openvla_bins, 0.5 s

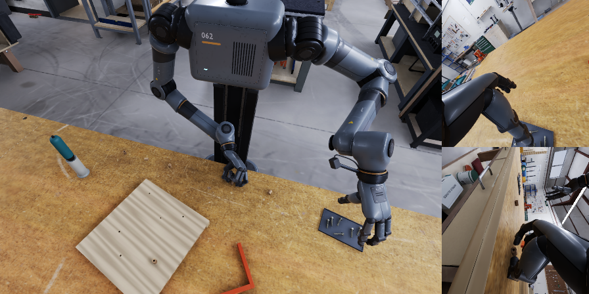R 43 153 886, -34 94 7, 79 32 -52, 13, tips 17 26 107, 26 67 109, 6 43 75, -13 41 66. L 371 204 610, -2 64 77, -19 -75 63, 96, tips 17 13 122, 29 -106 123, 6 -107 125, -18 -107 121. Base. Camera 1542, 2 -65 -76

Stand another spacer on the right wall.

128 128 128 128 128 128 18 128 131 128 127 122 128 128 128 128 128 128 128 128 128 128 128 128 128 255 128 128 128 128 128 128 128 128 128 128 128 128 128 128 128
